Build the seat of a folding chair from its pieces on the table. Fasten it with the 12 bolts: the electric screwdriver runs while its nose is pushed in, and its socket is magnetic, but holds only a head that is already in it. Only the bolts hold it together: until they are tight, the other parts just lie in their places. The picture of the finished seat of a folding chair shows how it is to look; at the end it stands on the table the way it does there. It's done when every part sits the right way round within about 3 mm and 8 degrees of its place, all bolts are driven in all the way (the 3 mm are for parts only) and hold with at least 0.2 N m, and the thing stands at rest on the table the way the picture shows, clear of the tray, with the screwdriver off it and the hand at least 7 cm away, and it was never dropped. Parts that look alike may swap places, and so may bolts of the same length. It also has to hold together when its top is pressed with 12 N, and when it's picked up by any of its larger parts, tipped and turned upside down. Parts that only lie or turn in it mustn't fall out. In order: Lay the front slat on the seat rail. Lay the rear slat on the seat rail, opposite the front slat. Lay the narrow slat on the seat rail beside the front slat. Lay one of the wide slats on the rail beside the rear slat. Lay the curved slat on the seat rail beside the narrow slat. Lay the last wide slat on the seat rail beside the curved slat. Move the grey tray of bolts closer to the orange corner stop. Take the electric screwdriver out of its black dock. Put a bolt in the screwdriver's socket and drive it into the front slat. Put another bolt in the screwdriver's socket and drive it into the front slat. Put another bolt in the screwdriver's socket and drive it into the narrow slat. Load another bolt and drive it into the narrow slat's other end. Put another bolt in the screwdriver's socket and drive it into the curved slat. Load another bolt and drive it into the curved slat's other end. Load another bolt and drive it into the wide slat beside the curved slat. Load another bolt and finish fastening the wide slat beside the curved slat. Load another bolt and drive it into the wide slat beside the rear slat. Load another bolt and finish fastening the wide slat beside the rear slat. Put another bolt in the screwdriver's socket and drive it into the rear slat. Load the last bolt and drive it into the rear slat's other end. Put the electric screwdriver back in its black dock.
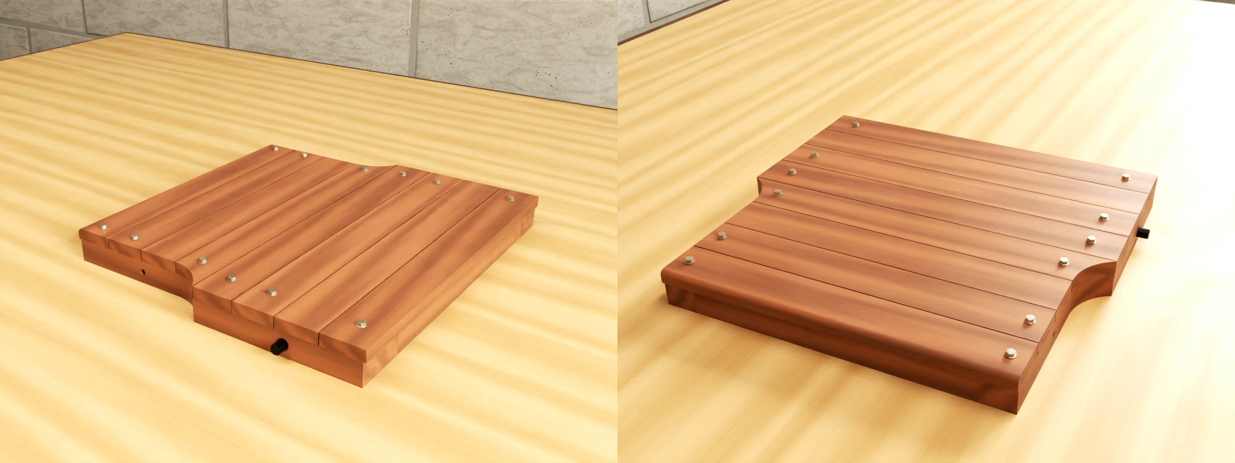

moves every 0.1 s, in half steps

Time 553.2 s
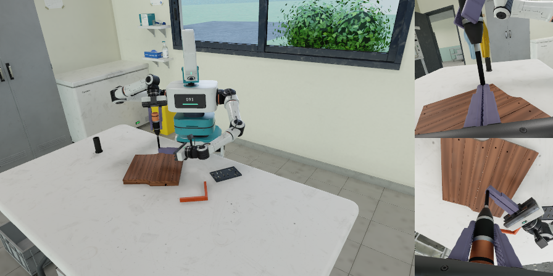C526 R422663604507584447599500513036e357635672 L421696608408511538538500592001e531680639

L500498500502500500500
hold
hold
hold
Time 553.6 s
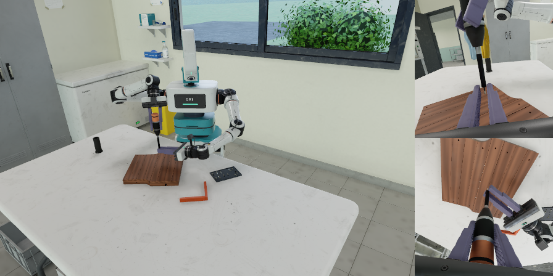C526 R422663604507584447599500513036e357635672 L421695608408511538538499592014e531680639

L508502498
L520502493
L537500486496500498500e518486497
R500498500 L549500481492502496496
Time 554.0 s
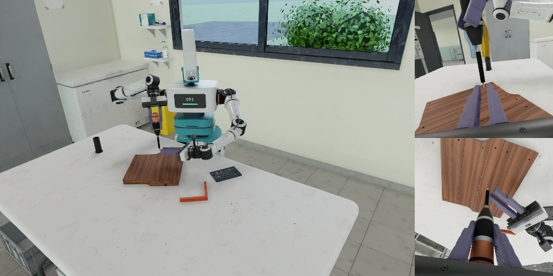C526 R422663604507584447599500513036e357635672 L426695606408513538539501592014e533679639

R492500494 L563502477487502487500
R481504483500504500500 L573510476479504479500
R466506466500506500500 L581514476469506472500
R452510453500508500500 L583518476464508468500
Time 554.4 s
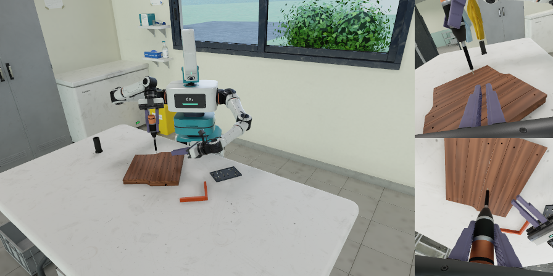C526 R417665598505585447600500510036e356636673 L443698601413534537542511590010e541671638

R437512441500512500500 L585520476460510464500
R425514434498514500500 L587522477460512462500
R420514430498514500500 L589522477462514462500
R418514426498514500500 L589520477464516462500e516442503
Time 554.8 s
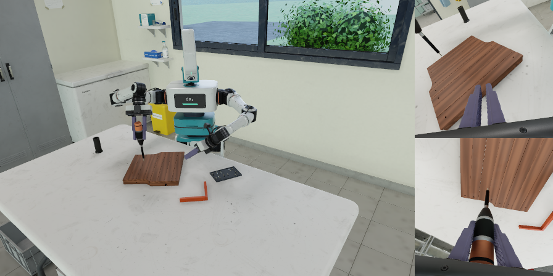C526 R400668584500585447600499500036e355639672 L462702596431566529555523580010e548660639

R422514426498516502500e515508487 L589518475466518460500
R428512430498516502500 L590516473466520458500e504452504
R439520439500512502500 L591516475468522458500
R449518449498510500500 L591508475470522458500
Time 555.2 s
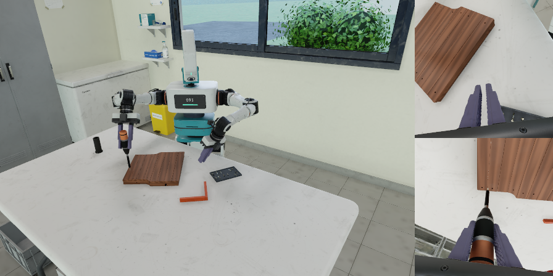C526 R385673569494585447599500490036e359642669 L482706590458589518573522565010e551649640

R466524468 L591512477472522458500
R479528481498504502500 L589514475474524459500
R490522491 L583510476478522461500
R498514498 L573506480482518465500e502472506
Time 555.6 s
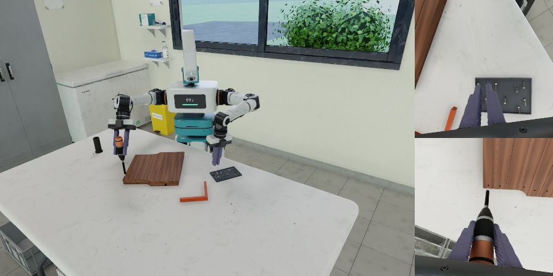C526 R381678565492584446599501487036e360644667 L500708585488599505587508549010e552643642

L555504487487514473500
L532504492493508482500
L516504497496504492500
hold
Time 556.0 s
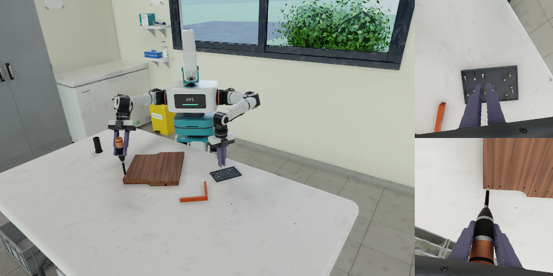C526 R381679565492584447599501487036e360645668 L507709583499600500590501543010e552640642

hold
hold
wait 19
R500500502 L500508502
R500502502 L496528504500502498500
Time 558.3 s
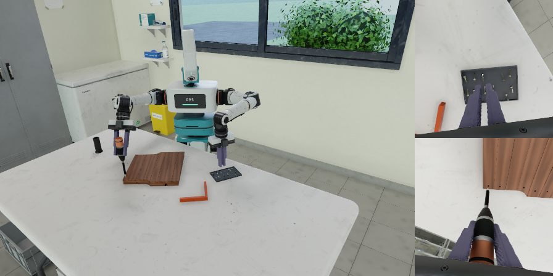C526 R381679565492584446599501487036e360645668 L507710583499600500590501543010e553641643

R502506504 L496544506
R502508504 L496548508500502500500
R502508502 L500542506498502500500
R502508502 L500530502
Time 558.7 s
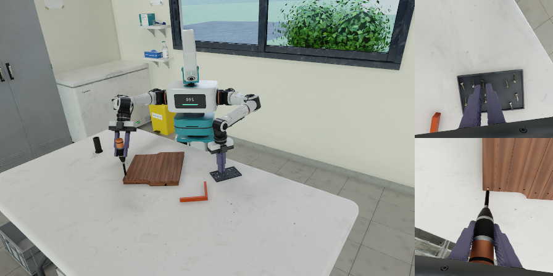C526 R381681566492584446599501487036e359646668 L506719584500600500591500542010e553645642

R500508502 L498518500
R498506502 L500512500
R500502500 L500508500
hold
